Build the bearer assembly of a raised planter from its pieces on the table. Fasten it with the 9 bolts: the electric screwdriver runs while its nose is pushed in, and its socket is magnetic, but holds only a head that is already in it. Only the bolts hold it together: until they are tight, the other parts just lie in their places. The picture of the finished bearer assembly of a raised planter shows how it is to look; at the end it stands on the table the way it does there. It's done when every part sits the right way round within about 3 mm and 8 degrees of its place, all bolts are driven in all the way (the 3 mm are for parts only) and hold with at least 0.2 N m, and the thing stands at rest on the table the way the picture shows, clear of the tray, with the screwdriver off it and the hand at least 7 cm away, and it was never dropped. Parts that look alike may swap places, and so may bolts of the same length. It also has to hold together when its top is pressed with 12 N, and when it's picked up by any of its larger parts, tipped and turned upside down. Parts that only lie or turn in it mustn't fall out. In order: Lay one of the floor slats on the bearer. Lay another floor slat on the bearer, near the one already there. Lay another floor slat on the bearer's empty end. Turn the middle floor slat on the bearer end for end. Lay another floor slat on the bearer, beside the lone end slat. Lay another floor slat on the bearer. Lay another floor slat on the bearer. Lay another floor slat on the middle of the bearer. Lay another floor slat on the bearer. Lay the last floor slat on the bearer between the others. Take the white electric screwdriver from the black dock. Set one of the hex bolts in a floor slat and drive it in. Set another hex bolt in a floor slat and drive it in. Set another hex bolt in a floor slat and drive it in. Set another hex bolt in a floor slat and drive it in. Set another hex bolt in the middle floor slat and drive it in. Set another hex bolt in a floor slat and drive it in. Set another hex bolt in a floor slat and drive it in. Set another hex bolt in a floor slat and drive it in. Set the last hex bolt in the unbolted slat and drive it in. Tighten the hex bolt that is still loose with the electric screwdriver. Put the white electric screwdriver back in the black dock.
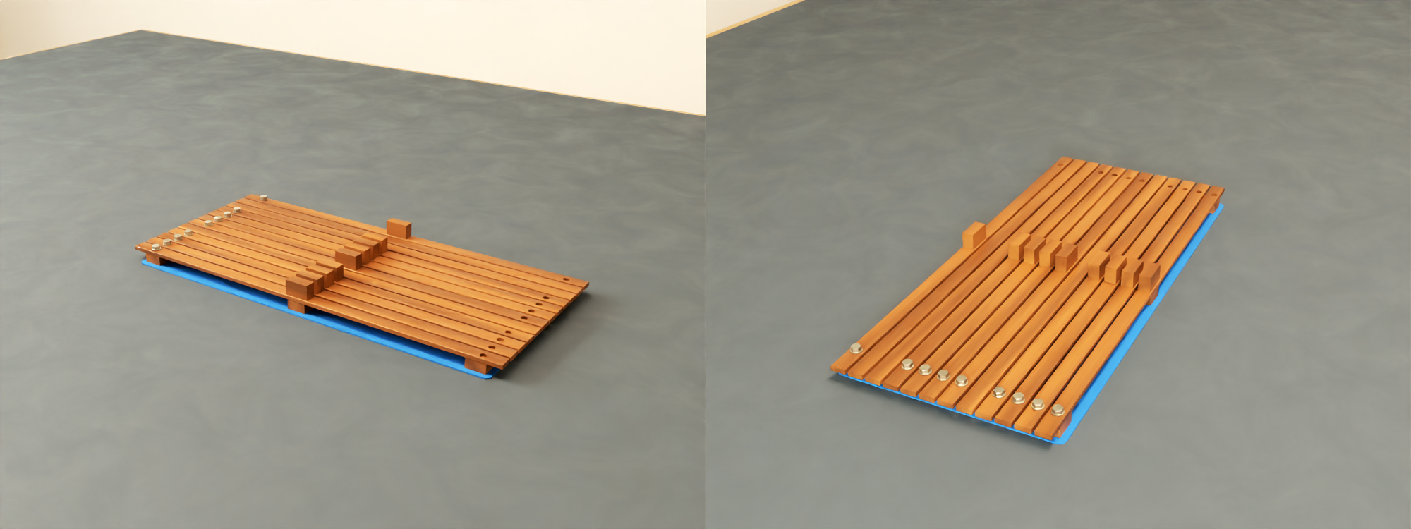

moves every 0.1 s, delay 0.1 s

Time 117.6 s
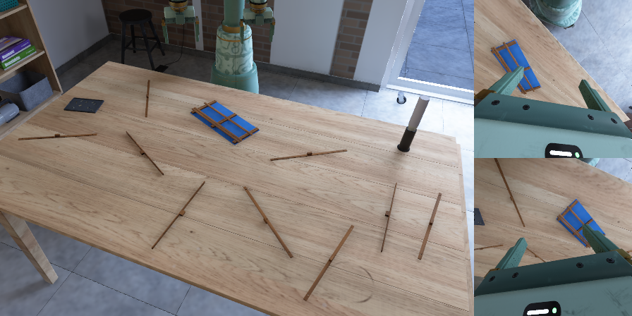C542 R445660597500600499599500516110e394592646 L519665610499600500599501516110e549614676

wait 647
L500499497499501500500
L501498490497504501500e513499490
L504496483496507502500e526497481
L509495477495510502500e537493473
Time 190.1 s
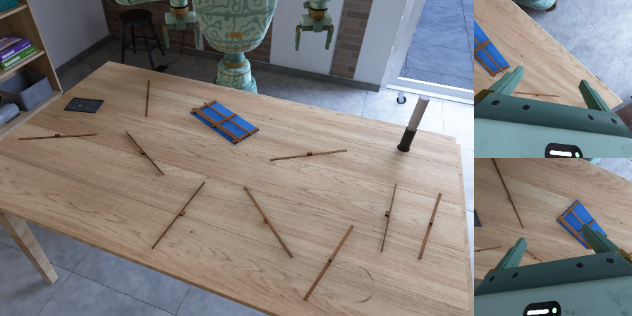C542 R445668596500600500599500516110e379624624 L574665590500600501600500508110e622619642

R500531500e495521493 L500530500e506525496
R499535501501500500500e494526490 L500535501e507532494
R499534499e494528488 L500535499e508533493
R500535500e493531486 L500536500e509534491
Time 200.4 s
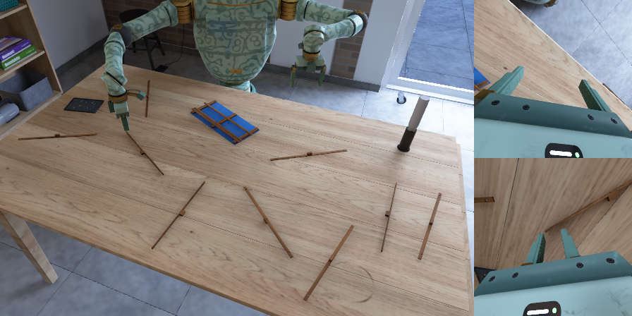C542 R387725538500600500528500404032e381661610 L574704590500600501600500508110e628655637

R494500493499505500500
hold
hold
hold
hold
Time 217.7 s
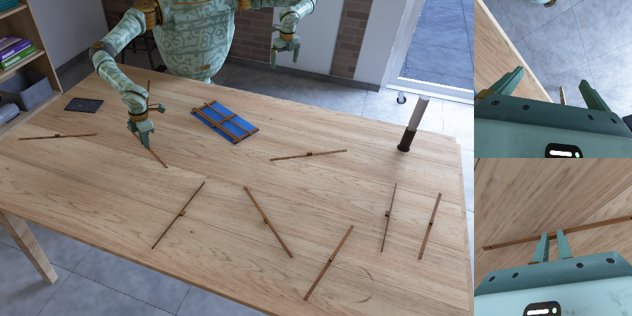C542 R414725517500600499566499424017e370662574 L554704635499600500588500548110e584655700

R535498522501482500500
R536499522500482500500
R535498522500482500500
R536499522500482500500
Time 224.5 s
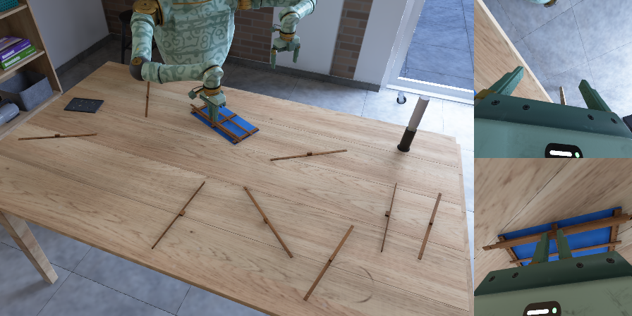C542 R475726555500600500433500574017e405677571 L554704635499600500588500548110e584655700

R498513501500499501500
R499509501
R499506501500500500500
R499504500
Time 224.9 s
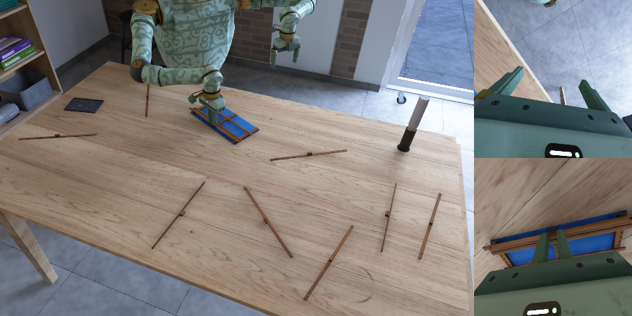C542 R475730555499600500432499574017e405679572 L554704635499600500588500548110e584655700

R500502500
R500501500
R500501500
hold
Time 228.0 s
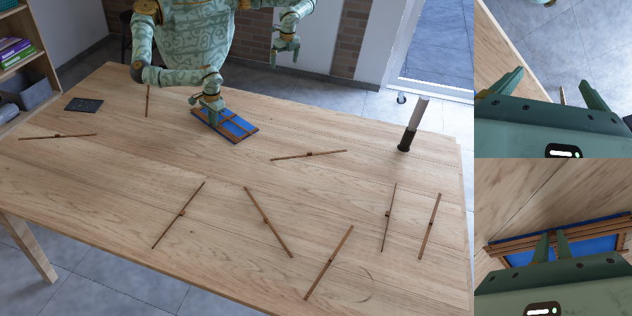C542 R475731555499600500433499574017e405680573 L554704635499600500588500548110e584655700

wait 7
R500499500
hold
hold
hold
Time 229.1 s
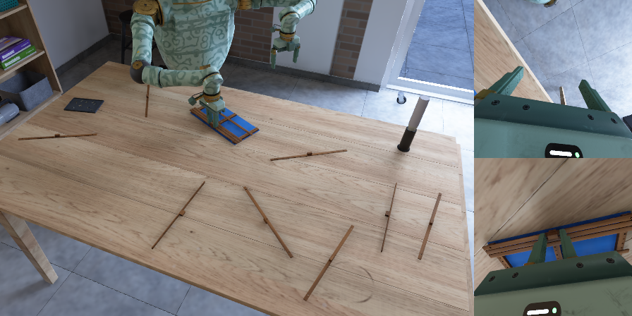C542 R475732555499600500432499574027e405680573 L554704635499600500588500548110e584655700

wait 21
R499500500
R499501500
R500502501
hold
R500501501
R500502501
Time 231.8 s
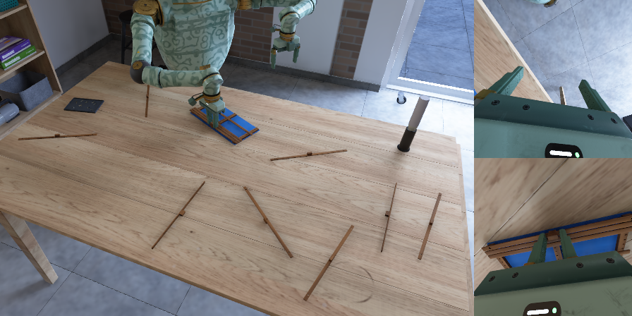C542 R475732555499600500433500574027e405680573 L554704635499600500588500548110e584655700

R500499500
hold
hold
hold
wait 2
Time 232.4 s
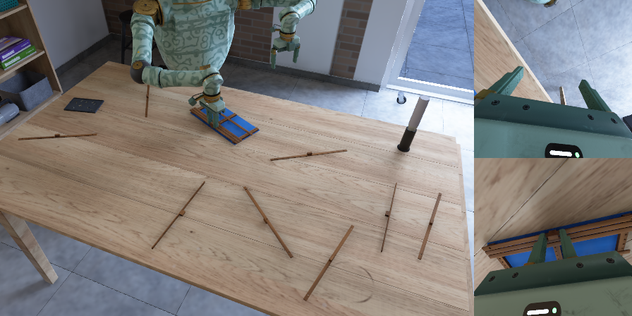C542 R475732555499600500432499574027e405680573 L554704635499600500588500548110e584655700

hold
hold
hold
hold
hold
hold
R499500501
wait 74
R500497500
R500490500
R496483500500501500500
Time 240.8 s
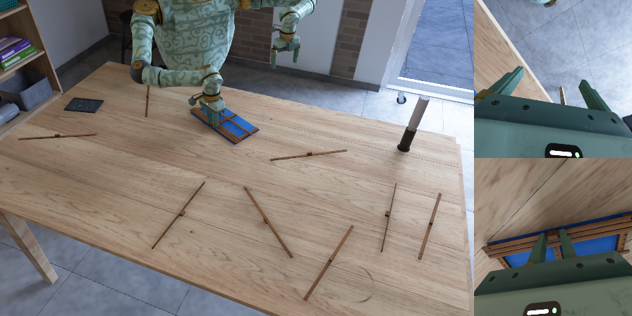C542 R475731555499600500432499574027e405679572 L554704635499600500588500548110e584655700

R486481499500505500500
R475485498500510500500
R464491497500515500500
R457496496500517500500
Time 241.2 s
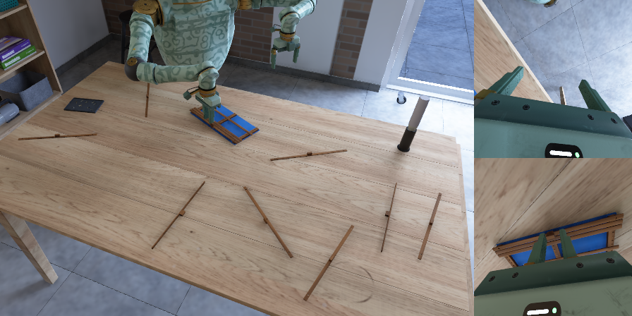C542 R465724554499600500443500582027e395675571 L554704635499600500588500548110e584655700

R454498496500518500500
R453498496500519500504
R452498496500519500500
R453498496500518500497
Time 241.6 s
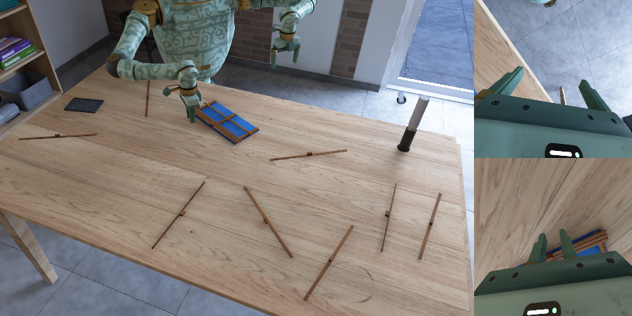C542 R448724552500600499464501593031e376672574 L554704635499600500588500548110e584655700

R453498496501518500500
R453499496501518500500
R454499496500518500500
R453499496500519501500
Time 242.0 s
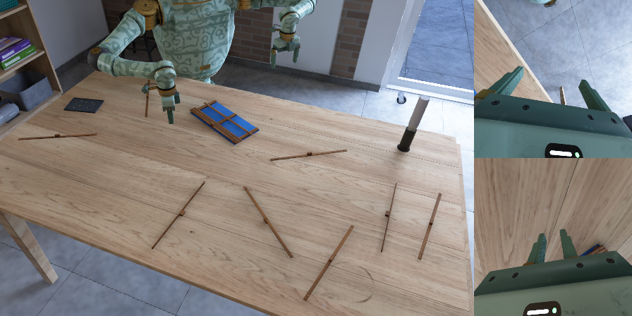C542 R428723550500600499490501600028e359668580 L554704635499600500588500548110e584655700

R453498496500519501500
R453497496500518500500
R453497496500518500504
R453497496501518500500
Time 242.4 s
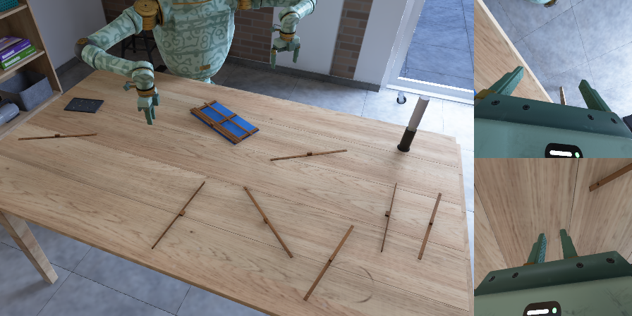C542 R408722548500600499518501598030e346662589 L554704635499600500588500548110e584655700

R454498496501518500497
R454498495500519500500
R454499495500519500500
R453498496500518500500
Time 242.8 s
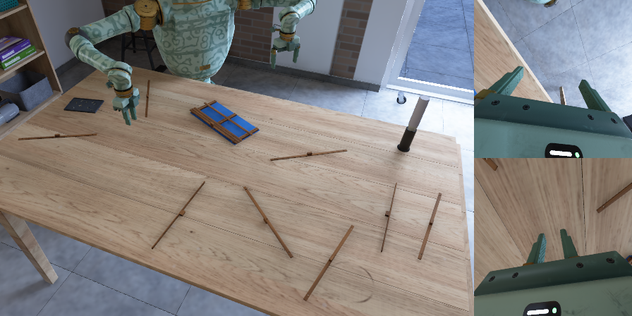C542 R388722545500600500545500590029e337655598 L554704635499600500588500548110e584655700

R454498496500518501500
R454497495500518501500
R454497495500518500504
R454498496500518500500
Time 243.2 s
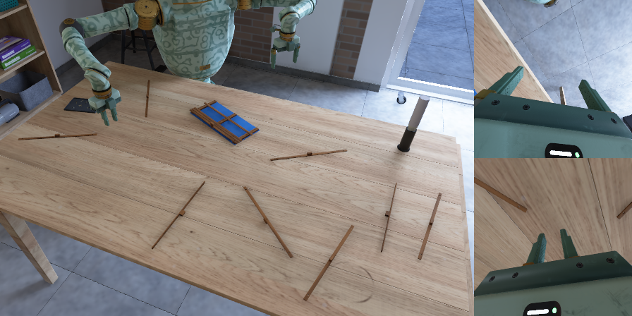C542 R368721543500600500567500575031e333650605 L554704635499600500588500548110e584655700

R454498496499518501497
R454498496499519501500
R454498496500519500500
R454497496500518500500
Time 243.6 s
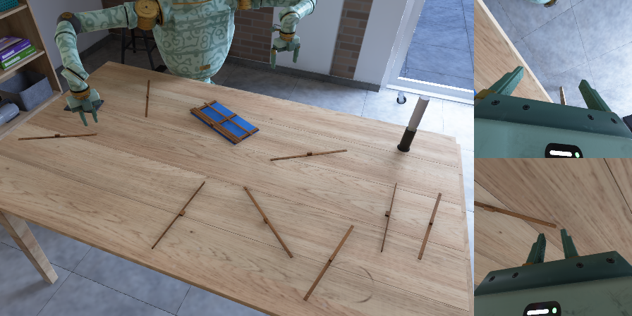C542 R349720541500600500585500553030e331647609 L554704635499600500588500548110e584655700

R454497496500518500500
R454498496500518501500
R454499495500518501505
R457500496500517500500
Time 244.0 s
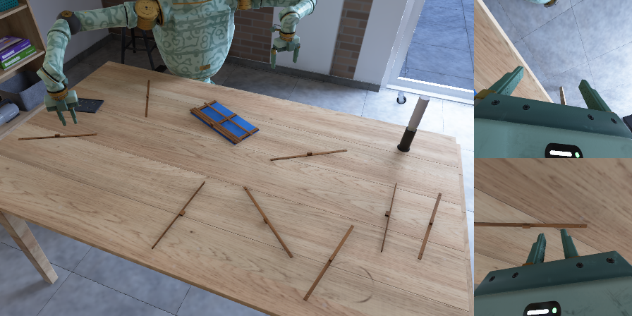C542 R329720539500600500596500529032e331647608 L554704635499600500588500548110e584655700

R466505497499514500496
R478510498499509501500
R490514499500504501500
R497513499
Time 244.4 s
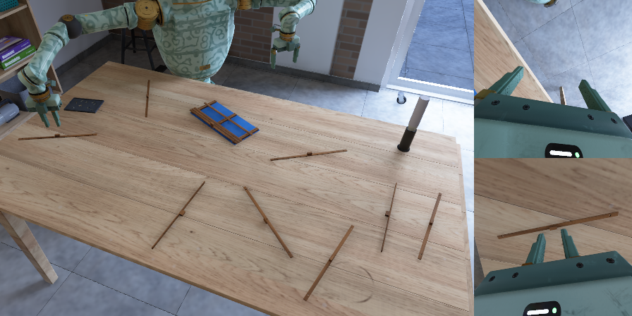C542 R316723538500600500599500511032e333650605 L554704635499600500588500548110e584655700

R500507500
R501502500
hold
hold
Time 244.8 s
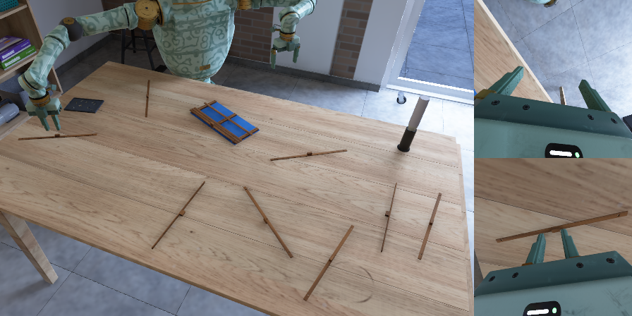C542 R316725537500600500599500511032e333651605 L554704635499600500588500548110e584655700

hold
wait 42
R501503500
R503510499
R503514498500501500500
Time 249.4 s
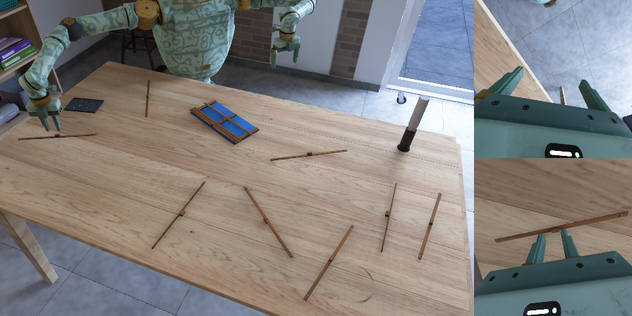C542 R317727537500600500599500511032e333652604 L554704635499600500588500548110e584655700

R502515498
R501513499
R501511500
R501508501
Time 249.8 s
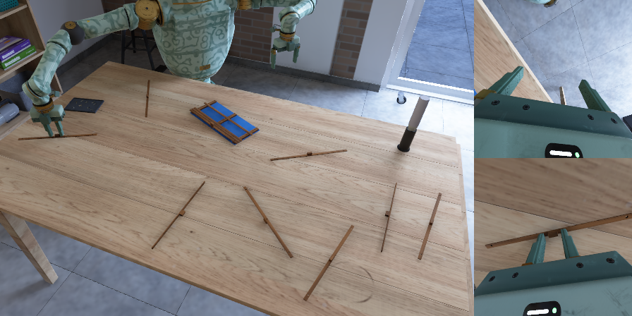C542 R317733537500600500599500510032e335654602 L554704635499600500588500548110e584655700

R500505501
hold
R500500500
R500500500500500500469
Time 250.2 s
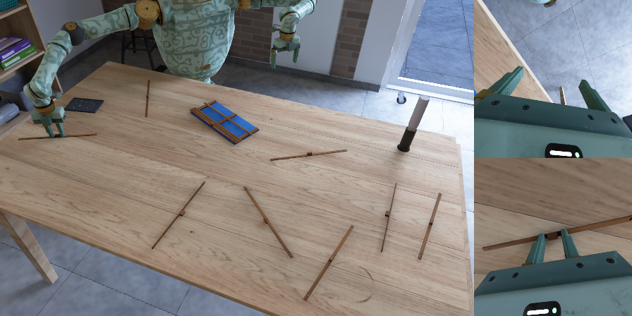C542 R317734537500600500599500510032e335655602 L554704635499600500588500548110e584655700

hold
hold
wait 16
R500497500
R500489500
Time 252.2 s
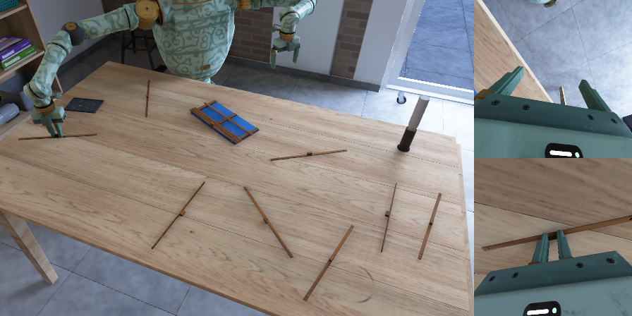C542 R317734537500600500599500510017e335655602 L554704635499600500588500548110e584655700

R504480501499499500500
R512476503500495500500
R524480505500491500500
R537490506500486500500
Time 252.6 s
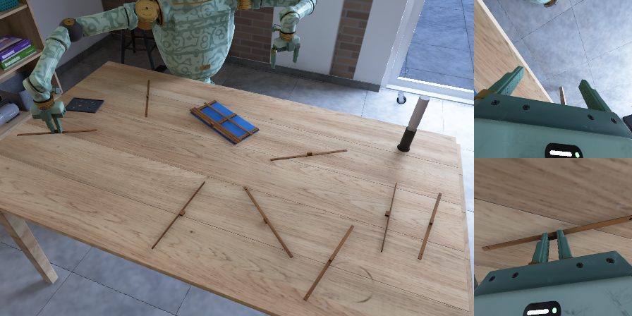C542 R321726537500600500599501515017e332649606 L554704635499600500588500548110e584655700

R545497507500482500500
R549499507501481499500e498500504
R549499506501481499500
R550499506501481499500
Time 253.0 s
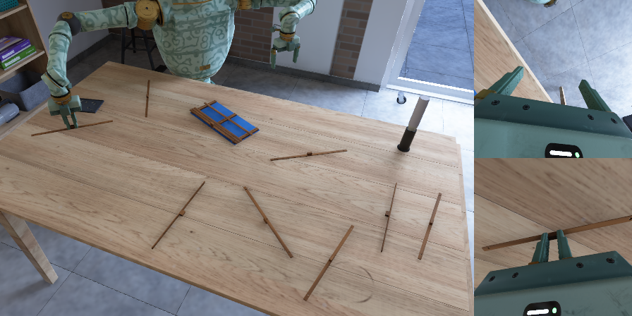C542 R340725540499600499592501540017e331648609 L554704635499600501588500548110e585655700

R549499507500481500500
R549499508500481500500
R549500508500481499500
R549500507501481499500
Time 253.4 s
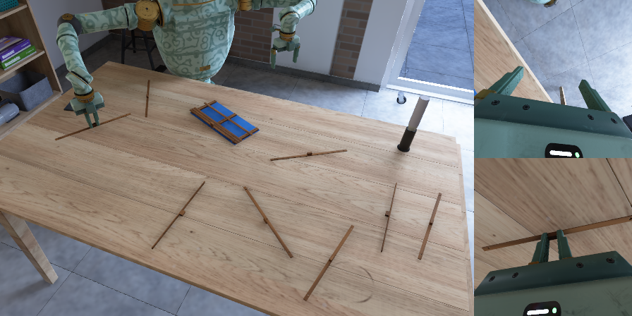C542 R361724543499600499577501564017e332650606 L554704635499600500588500548110e585655700

R549500507501481499500
R549499506500481500500
R549499507500481500500e513512482
R548499507500481500500
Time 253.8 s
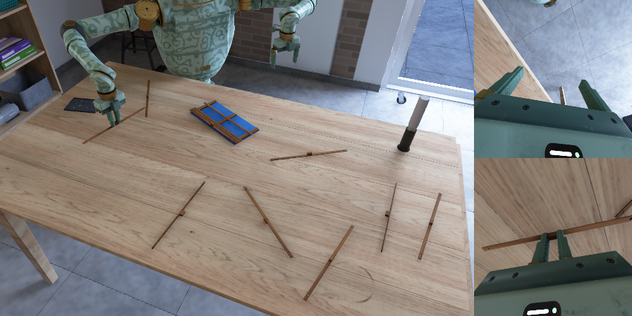C542 R382724546500600500556501583017e337656599 L554704635499600500588500548110e584655700

R548499507500481499500
R548501507500481499500
R549499507500481500500
R549499507500481500500e526514476
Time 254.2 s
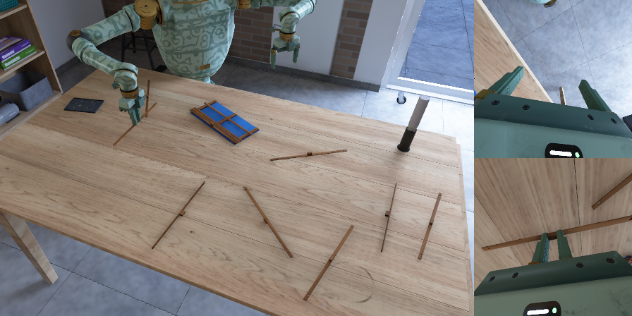C542 R403724549500600500531500595017e346663590 L554704635499600501588500548110e584654700

R549499508500481500500
R549499507500481500500
R549499507500482499500
R548499507500482499500
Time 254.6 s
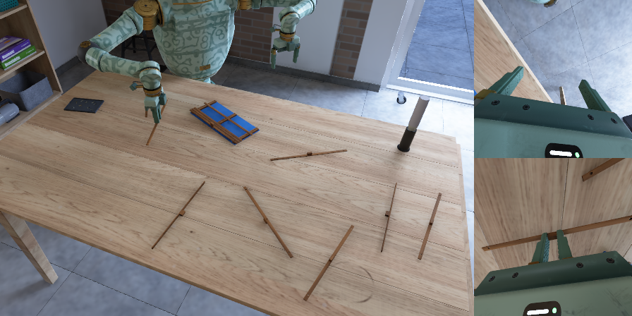C542 R424724552500600500503500600017e359668580 L554704635499600500588500548110e584655700

R548499508500481500500
R549499507499481500500
R549499507499481499500
R548499507500481499500
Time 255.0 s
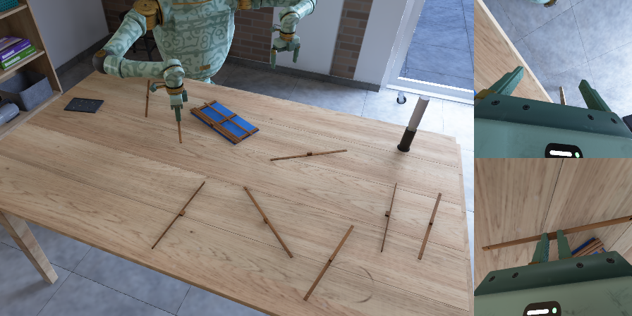C542 R445724555500600499475500597017e377672573 L554704635499600500588500548110e584655700

R548499507500481500500
R549499507499481500500
R547499507499482499500
R544499507500483499500
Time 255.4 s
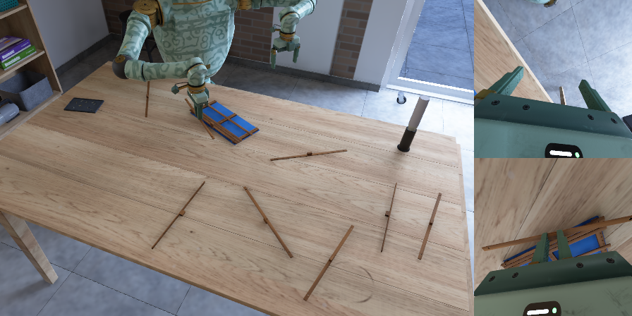C542 R468724559500600500446500584017e397675571 L554704635499600500588500548110e584655700

R537499505500486499500
R527499504499490499500
R516500503499494499500
hold
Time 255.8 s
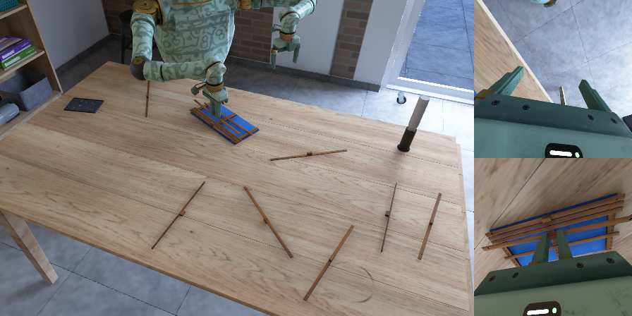C542 R480724561500600500434501575017e409675571 L554704635499600500588500548110e584655700

R501499500500499500500
R499499500
hold
hold
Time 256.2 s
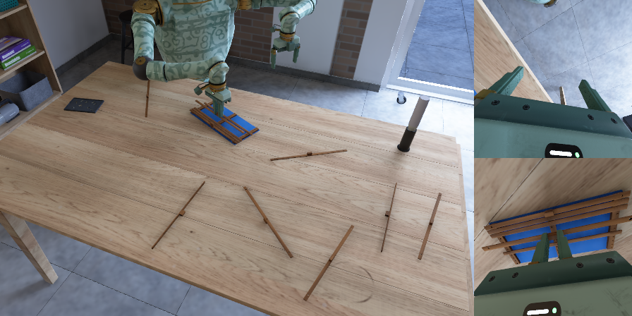C542 R481724561500600499433501574017e409675571 L554704635499600500588500548110e584655700

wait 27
R500501500
R500506500500500501500
R500511501
R500514501
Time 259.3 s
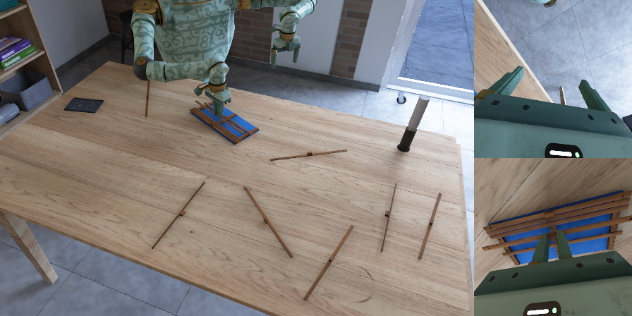C542 R481726561499600500433500574017e409677572 L554704635499600500588500548110e584655700

R500513500500500500500
R500509500
R500505500
R500503501
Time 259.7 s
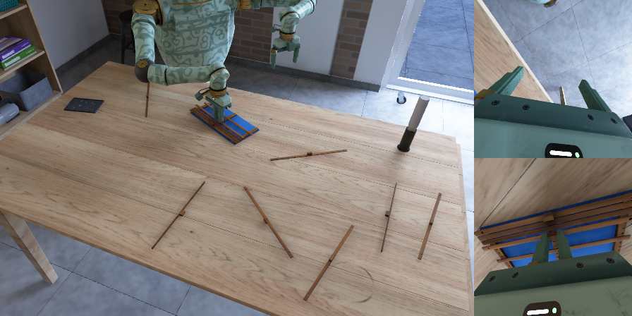C542 R481731561499600500433500574017e410679573 L554704635499600500588500548110e584655700

R500502501
R500502500
hold
hold
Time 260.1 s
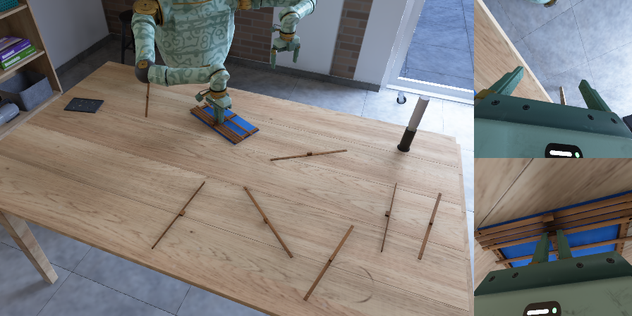C542 R481732561499600500432500574017e410680573 L554704635499600500588500548110e584655700

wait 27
R499499501500499500500
hold
R499500500
hold
hold
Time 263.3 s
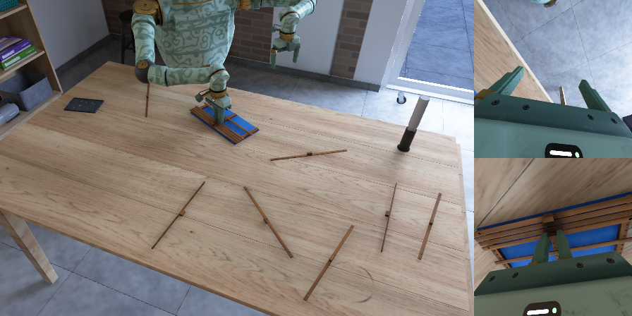C542 R481732561499600500432500573017e410680573 L554704635499600500588500548110e584655700

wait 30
R499500501500500500515
R499500501500500500510
R500500500
hold
hold
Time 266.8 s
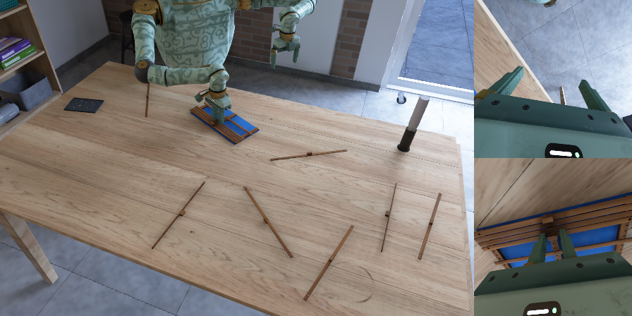C542 R480732561499600500432500573027e410680573 L554704635499600500588500548110e584655700

hold
hold
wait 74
R500500501e499487495
Re499476492
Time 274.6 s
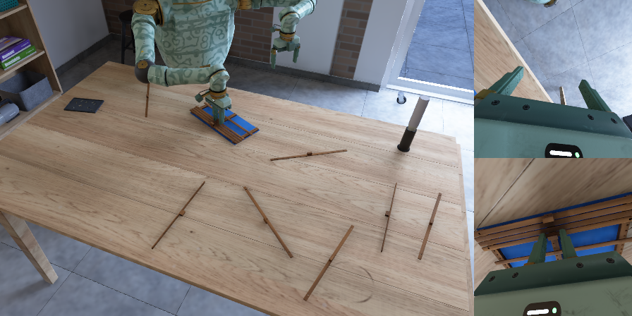C542 R481732561499600500432500573027e409678572 L554704635499600500588500548110e584655700

Re500473492
Re501474493
Re502474494
Re502480496
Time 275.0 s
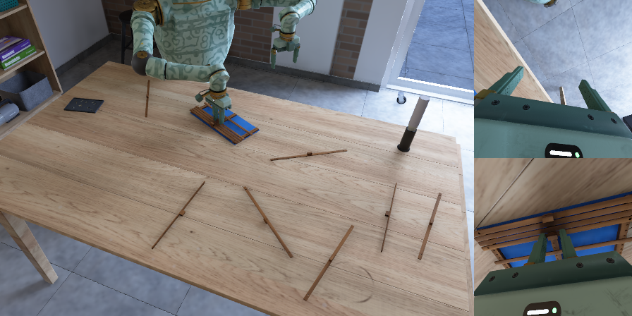C542 R481732561499600500432500573027e410666569 L554704635499600500588500548110e584655700

hold
hold
hold
hold
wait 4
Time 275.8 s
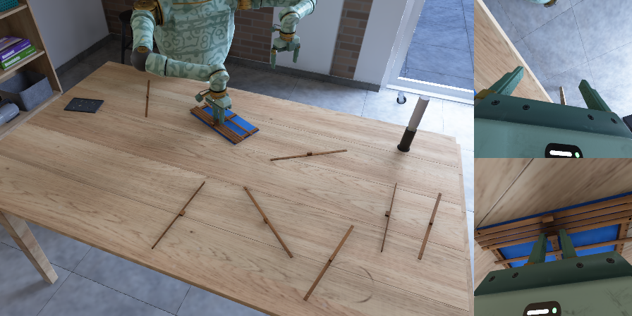C542 R481732561499600500432500573027e410664569 L554704635499600500588500548110e584655700

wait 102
R499494500
R499487500
R495482496500504500500
R488482492500508500500
R481488486500512500500
